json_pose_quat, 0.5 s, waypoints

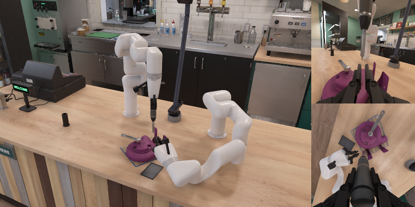R 458 50 345, 2 -1 -100, -88 -47 -1, 32. L 494 96 140, -62 -75 24, -76 65 7, 8. Camera 1584 590 962, -81 -38 -44, -43 90 0
{"right": {"position": [0.458, 0.050, 0.345], "rotation": [0.000, -0.858, 0.514, -0.011], "gripper": 0.032}, "left": {"position": [0.494, 0.096, 0.140], "rotation": [0.725, 0.283, -0.547, 0.307], "gripper": 0.008}}

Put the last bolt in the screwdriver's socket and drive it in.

{"right": {"position": [0.423, -0.040, 0.293], "rotation": [0.001, -0.857, 0.515, -0.011], "gripper": 0.001}, "left": {"position": [0.494, 0.097, 0.141], "rotation": [0.785, 0.485, -0.384, -0.020], "gripper": 0.009}}
